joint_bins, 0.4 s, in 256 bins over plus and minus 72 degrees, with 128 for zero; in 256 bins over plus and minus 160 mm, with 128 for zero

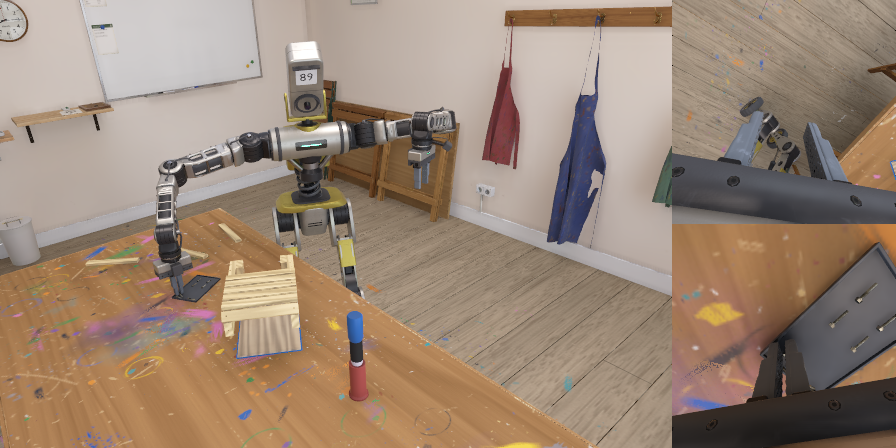R joints 65 75 -88 76 -91 67 -26, 406 -519 20, 0 0 -100, -45 89 0, 6. L joints 115 72 -97 111 -76 102 -96, 380 332 283, 0 0 -100, 69 -72 0, 46. Torso joints 386. Base. Camera 1863 -213 868, -90 15 -42, 19 98 -6

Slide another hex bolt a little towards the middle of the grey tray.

128 129 128 130 128 128 126 0 128 128 128 128 128 128 128 106 128 128 128 128
